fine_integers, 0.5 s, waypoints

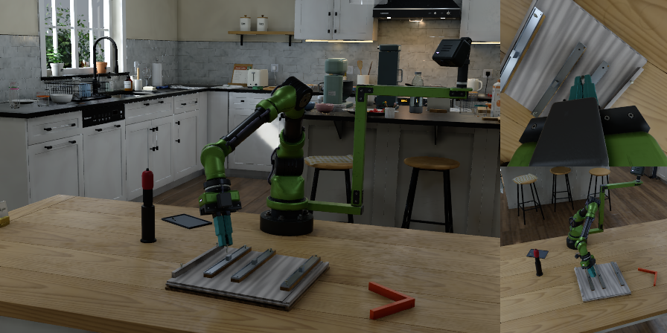R 491 -25 855, 31 28 -91, 66 -75 -1, 6. Camera 1947 514 1327, -93 -31 -18, -31 95 2
49067,-2548,85526,-27363,-10330,-5936,610

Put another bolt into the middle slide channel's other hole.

51673,-711,85049,-25182,-13173,-6317,8
